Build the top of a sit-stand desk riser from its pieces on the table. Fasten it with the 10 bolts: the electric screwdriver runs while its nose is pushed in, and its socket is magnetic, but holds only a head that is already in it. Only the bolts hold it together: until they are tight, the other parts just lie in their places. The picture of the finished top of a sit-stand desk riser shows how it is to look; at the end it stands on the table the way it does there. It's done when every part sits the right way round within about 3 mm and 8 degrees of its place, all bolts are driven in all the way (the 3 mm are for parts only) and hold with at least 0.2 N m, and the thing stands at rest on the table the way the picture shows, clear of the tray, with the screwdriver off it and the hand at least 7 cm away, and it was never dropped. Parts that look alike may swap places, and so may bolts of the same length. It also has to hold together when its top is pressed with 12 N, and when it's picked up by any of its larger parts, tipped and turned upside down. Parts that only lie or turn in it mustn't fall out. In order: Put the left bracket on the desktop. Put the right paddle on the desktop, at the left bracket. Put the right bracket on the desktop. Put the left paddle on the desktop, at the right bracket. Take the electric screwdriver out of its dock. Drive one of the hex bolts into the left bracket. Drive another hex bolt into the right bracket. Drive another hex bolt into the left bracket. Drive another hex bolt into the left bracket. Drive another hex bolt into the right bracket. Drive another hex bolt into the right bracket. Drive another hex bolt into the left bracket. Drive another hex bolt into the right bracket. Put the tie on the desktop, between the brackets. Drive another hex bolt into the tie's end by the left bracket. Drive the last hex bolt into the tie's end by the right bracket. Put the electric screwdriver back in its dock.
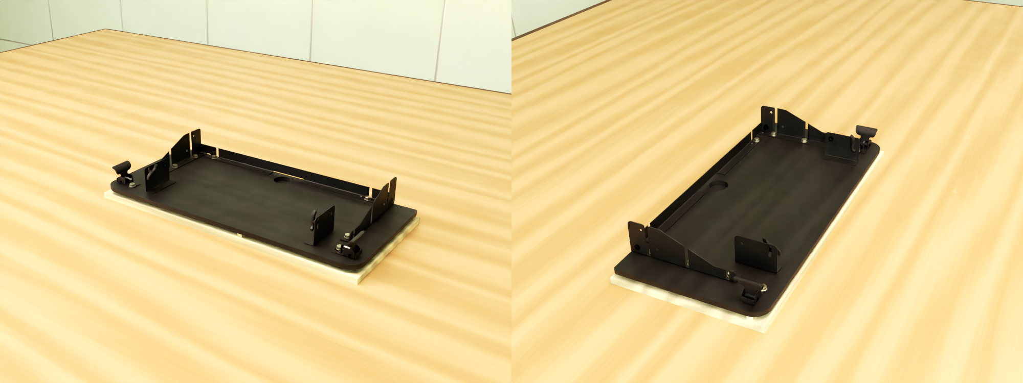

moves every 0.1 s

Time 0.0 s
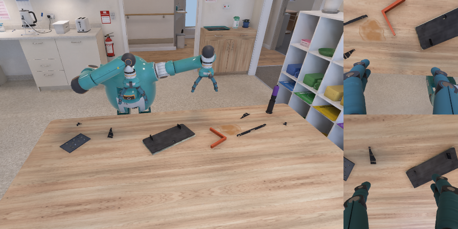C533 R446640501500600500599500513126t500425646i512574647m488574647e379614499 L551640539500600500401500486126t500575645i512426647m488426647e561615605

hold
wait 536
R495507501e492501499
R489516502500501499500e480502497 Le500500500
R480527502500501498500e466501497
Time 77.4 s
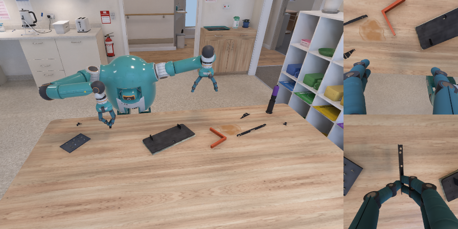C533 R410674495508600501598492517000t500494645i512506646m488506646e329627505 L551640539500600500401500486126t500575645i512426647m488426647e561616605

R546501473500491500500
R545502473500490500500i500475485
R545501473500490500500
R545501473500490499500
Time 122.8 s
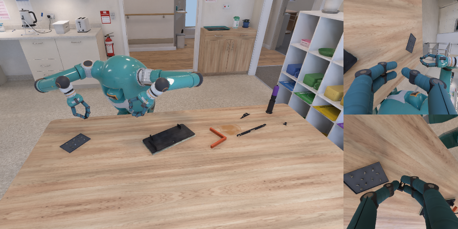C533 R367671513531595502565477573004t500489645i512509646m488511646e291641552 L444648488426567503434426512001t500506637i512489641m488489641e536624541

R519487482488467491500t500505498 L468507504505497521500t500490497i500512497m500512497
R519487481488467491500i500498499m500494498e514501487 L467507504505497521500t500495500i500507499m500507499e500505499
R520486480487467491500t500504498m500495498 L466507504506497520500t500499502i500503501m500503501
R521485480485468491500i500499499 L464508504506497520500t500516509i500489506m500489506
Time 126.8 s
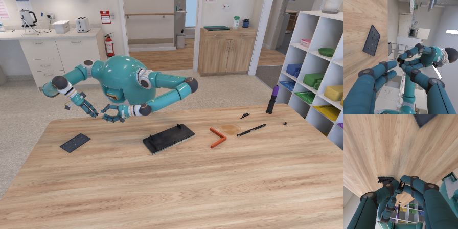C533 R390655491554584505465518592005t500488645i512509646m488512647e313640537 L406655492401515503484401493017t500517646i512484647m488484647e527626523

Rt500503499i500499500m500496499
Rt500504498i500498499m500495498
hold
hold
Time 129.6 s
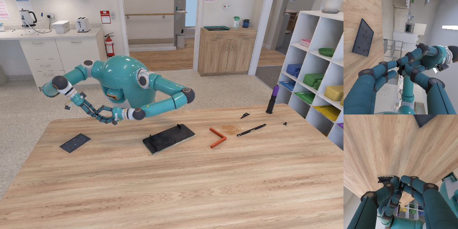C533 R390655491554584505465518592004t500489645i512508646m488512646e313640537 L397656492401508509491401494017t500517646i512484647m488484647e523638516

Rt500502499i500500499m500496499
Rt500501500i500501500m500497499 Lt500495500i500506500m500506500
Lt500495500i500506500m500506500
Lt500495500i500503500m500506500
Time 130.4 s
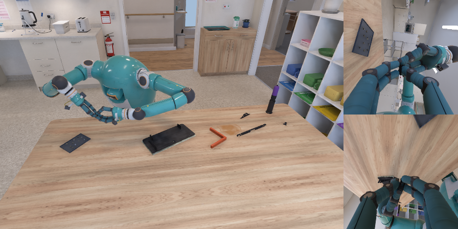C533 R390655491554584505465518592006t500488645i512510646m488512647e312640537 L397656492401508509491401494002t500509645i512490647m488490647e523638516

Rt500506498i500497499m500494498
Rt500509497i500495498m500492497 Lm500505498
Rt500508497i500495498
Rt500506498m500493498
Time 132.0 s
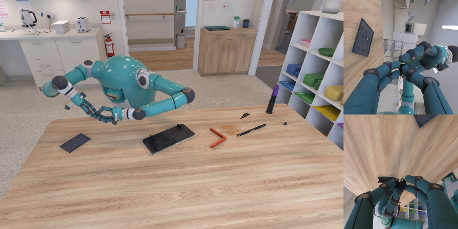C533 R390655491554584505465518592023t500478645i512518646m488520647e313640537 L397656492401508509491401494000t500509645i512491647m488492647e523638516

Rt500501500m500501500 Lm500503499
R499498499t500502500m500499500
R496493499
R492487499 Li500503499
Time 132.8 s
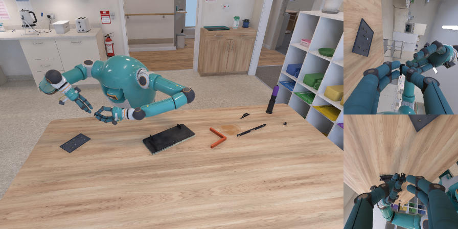C533 R384646491554584505465518592024t500479645i512520647m488520647e311635537 L397656492401508509491401494000t500509645i512491647m488492647e523638516

R494491500
R497495500
R498498500
hold
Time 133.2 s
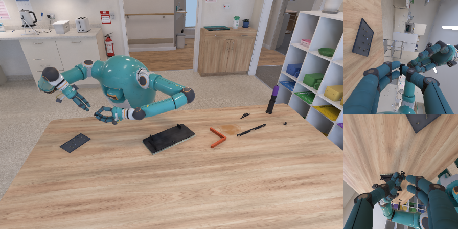C533 R383644491554584505465518592024t500479645i512520647m488520647e311633537 L397656492401508509491401494000t500509645i512491647m488492647e523638516

R500500500
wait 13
Lt500496498
hold
hold
hold
hold
hold
hold
hold
hold
hold
hold
hold
hold
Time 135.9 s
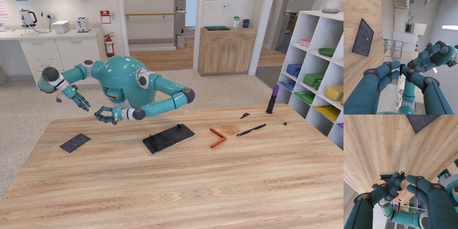C533 R383644491554584505465518592024t500479645i512520647m488520647e311633537 L397656492401508509491401494000t500508645i512491647m488492647e523638516

hold
hold
hold
hold
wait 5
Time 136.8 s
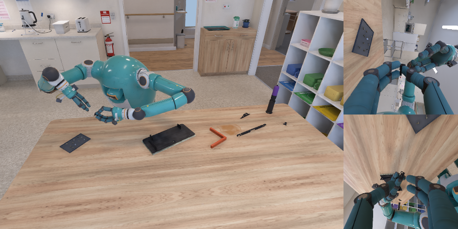C533 R383644491554584505465518592024t500479645i512520647m488520647e311633537 L397656492401508509491401494000t500508645i512492647m488492647e523638516

hold
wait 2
Lt500497499
hold
hold
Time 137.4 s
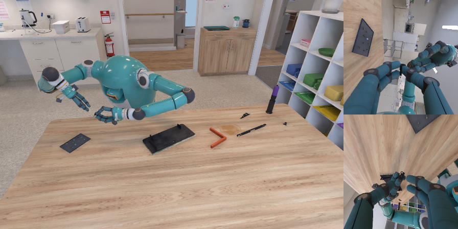C533 R383644491554584505465518592024t500479645i512520647m488520647e311633537 L397656492401508509491401494000t500508645i512492647m488492647e523638516

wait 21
L501501500501500499500
L509503499503501495500
L519506499504503490500
L525508499506504484500
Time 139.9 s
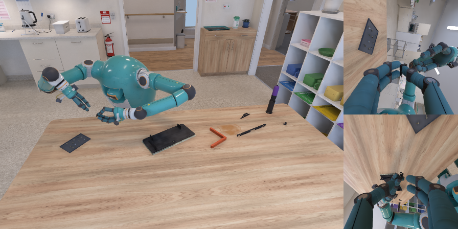C533 R383644491554584505465518592024t500479645i512520647m488520647e311633537 L401658492402515511484402491000t500508645i512492647m488492647e524631517

L528508500509504479500
L527507499509503477500
L525508499509502476500
L524508500509501476500
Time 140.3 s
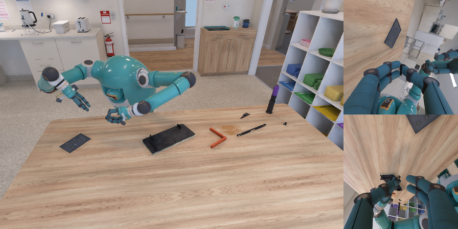C533 R382644491554584505465518592024t500479645i512520647m488520647e311633537 L412662492412544520453414480000t500508645i512492647m488492647e523615521

L523507499508500476500
L520506500507500476500
L519506500507499476500
L519507499506498475500
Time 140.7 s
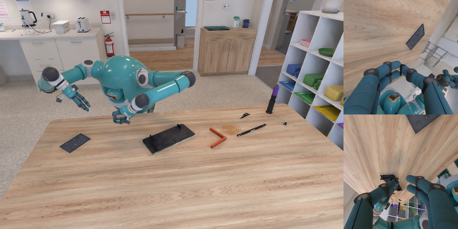C533 R382644491554584505465518592024t500479645i512520647m488520647e311633537 L422665492432569526426439471000t500508645i512492647m488492647e522615520

L519507499505498475500
L518507499505497475500
L518507500504496475500
L519507500503496475500
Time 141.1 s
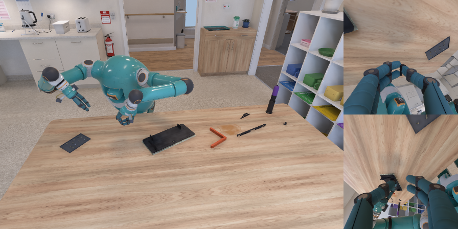C533 R383644491554584505465518592024t500479645i512520647m488520647e311633537 L431669491460587529411472464000t500509645i512492647m488492647e519623512

L519508500502496475500
L519510500501496475500
L519510501500496475500
L519511501499496475500
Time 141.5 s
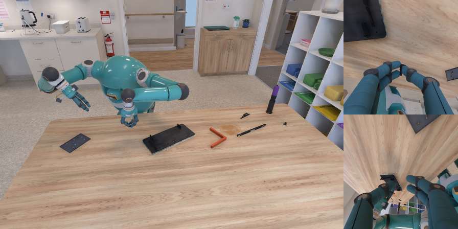C533 R383644491554584505465518592024t500479645i512520647m488520647e311633537 L441673491493595529410506457000t500509645i512492647m488492647e512628505

L520514501498496475500
L521520501497496476500e486502489
L520525501497496477500e488498490
Re498499500 L513528500497497483500e489498492
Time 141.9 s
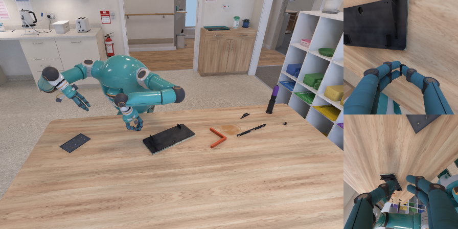C533 R383643491554584504465518592024t500479645i512520647m488520647e311633537 L450681492525593526420535451000t500509645i512492647m488492647e506629500

L506529500498498490500e492501494
L502521500
L501517501500500499500
L500509501t500496498
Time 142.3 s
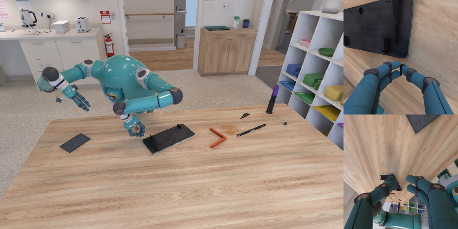C533 R383644491554584505465518592024t500479645i512520647m488520647e310632538 L452691492533591525425542449000t500509645i512492647m488492647e504630498

hold
L500500500
hold
hold
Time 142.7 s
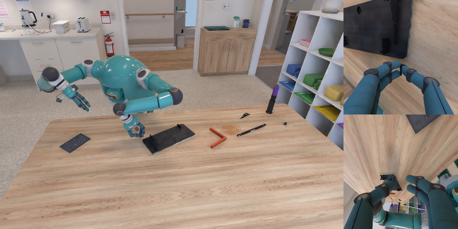C533 R383644491554584505465518592024t500479645i512520647m488520647e310632538 L452691492533591525425541449000t500508645i512492647m488492647e504631498

hold
hold
hold
hold
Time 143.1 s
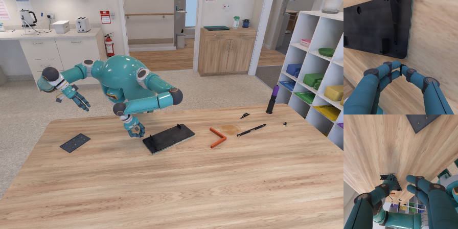C533 R383644491554584505465518592024t500479645i512520647m488520647e310632538 L452691492533591525424541449000t500508645i512492647m488492647e504631498

Lt500497499
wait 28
Li500503499
hold
hold
hold
L503500498501500499500
L506501496
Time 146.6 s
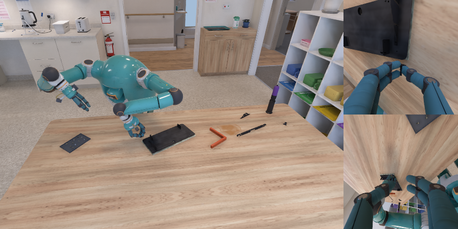C533 R382644491554584505465518592024t500479645i512520647m488520647e310632538 L453691491534591526425542449000t500508645i512492647m488492647e504631498

L510501493502499498500
L512502491503498496500
L511503492503499496500
L509504494502499497500
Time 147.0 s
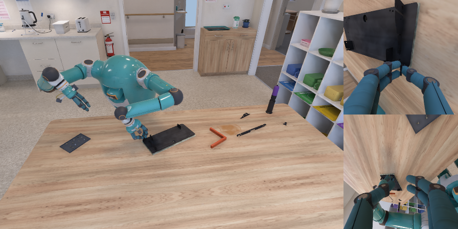C533 R382644491554584505465518592024t500479645i512520647m488520647e310632538 L458692488537588530428548450000t500508645i512492647m488492647e504631498

L505505496
L502505498
L500503499
hold
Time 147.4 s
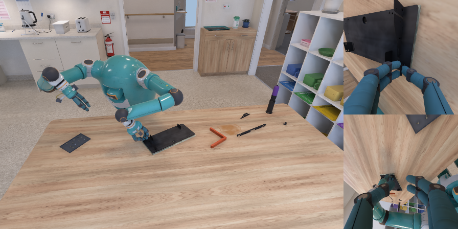C533 R383644491554584505465518592024t500479645i512520647m488520647e310632538 L459694487538587530428548450000t500508645i512492647m488492647e505632498

hold
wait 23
L500501500
hold
L500502500
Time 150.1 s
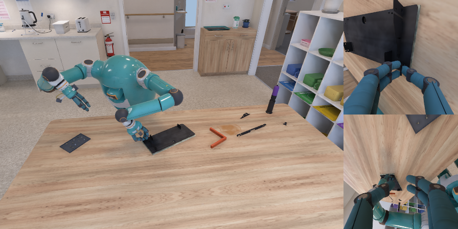C533 R383644491554584505465518592024t500479645i512520647m488520647e310632538 L458694487538588530428548450000t500508645i512492647m488492647e504632498

L501502500
L501502500
L500502500
L500502500
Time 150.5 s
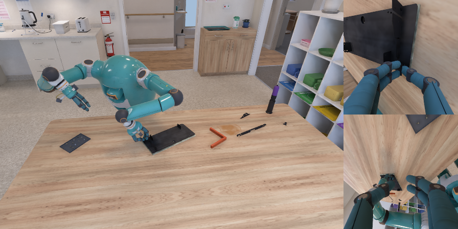C533 R383644491554584505465518592024t500479645i512520647m488520647e310632538 L459695487538588530428548450000t500508645i512492647m488492647e505632498

L500502500
L500500500
hold
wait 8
L501500500
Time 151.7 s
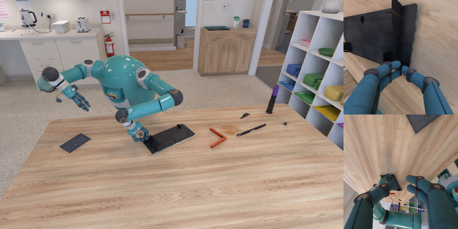C533 R383644491554584505465518592024t500479645i512520647m488520647e310632538 L459695487538588530428548450000t500508645i512492647m488492647e504632498

hold
L501500500
hold
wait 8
L500500501
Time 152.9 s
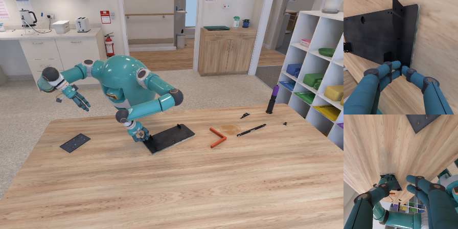C533 R383644491554584505465518592024t500479645i512520647m488520647e310632538 L459695487538588530428548450000t500508645i512492647m488492647e505632499

hold
hold
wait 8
L499501500
hold
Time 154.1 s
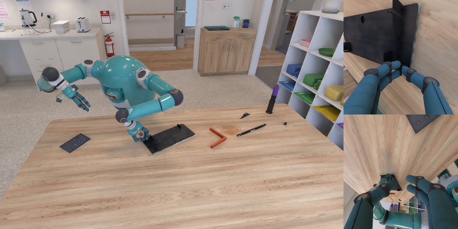C533 R383644491554584505465518592024t500479645i512520647m488520647e310632538 L459695487538588530428548450000t500508645i512492647m488492647e505632499

hold
hold
L500500500
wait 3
Lt500499500i500501500m500501500
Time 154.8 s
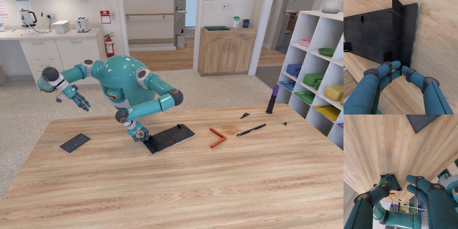C533 R383644491554584505465518592024t500479645i512520647m488520647e310632538 L459695487538588530428548450000t500508645i512492647m488492647e505632498

Lt500501500i500499500m500499500
Lt500502500i500498500m500498500
Lt500503500i500498500m500498500
Lt500502500
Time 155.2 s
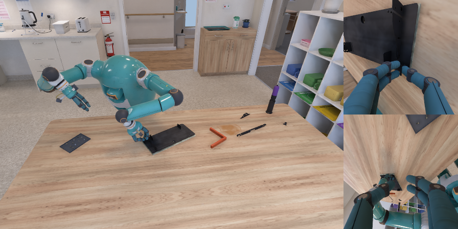C533 R382644491554584505465518592024t500479645i512520647m488520647e310632538 L459695487538588530428548450002t500509645i512490647m488490647e505632498

Lm500499500
Lt500501500
hold
hold
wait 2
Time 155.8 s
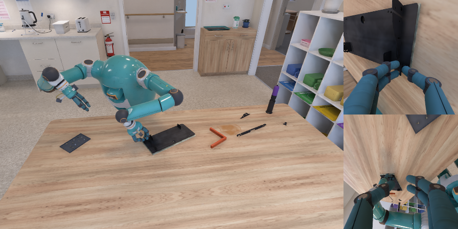C533 R383644491554584505465518592024t500479645i512520647m488520647e310632538 L459695487538588530428548450004t500511645i512489647m488490647e505632499

hold
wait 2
Lt500504500i500496500m500496500
hold
hold
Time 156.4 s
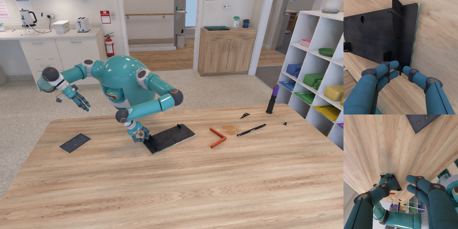C533 R383644491554584505465518592024t500479645i512520647m488520647e310632538 L459695487538588530428548450009t500514645i512487647m488487647e505632499

hold
L500497499t500501501
L498492498
L497485498e497490498
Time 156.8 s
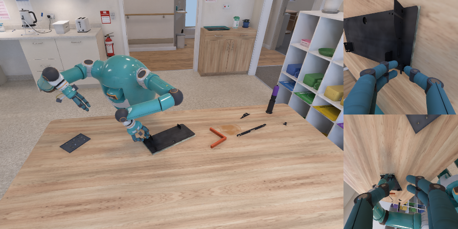C533 R383644491554584505465518592024t500479645i512520647m488520647e310632538 L458693487538587530428548450013t500515646i512486647m488486647e504632498

L495479497e496484498
L495477497e495483498
L496480496
L497487498501501500500
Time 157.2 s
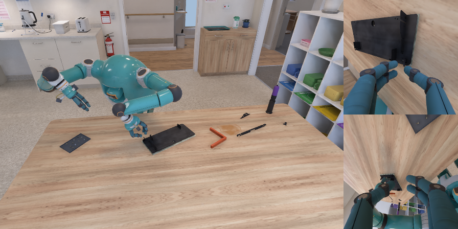C533 R382644491554584505465518592024t500479645i512520647m488520647e310632538 L456684485538588530428548450013t500515646i512486647m488486647e503626498

L498490498e498493499
L499494499
hold
hold
L500500500
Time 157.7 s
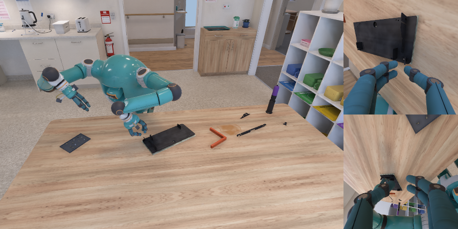C533 R383644491554584505465518592024t500479645i512520647m488520647e310632538 L456682485538587530428548450013t500515646i512486647m488486647e502624497

hold
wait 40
L501503501
L501506502499500501500
L502508502498500502500
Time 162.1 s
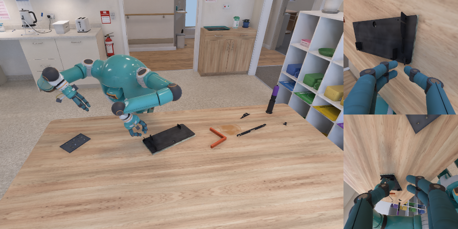C533 R382644491554584505465518592024t500479645i512520647m488520647e310632538 L456683486537588530428548450013t500515646i512486647m488486647e503624498

L502508502497500503500
L502509503497501504500
L502509503496501504500
L503509503496500503500
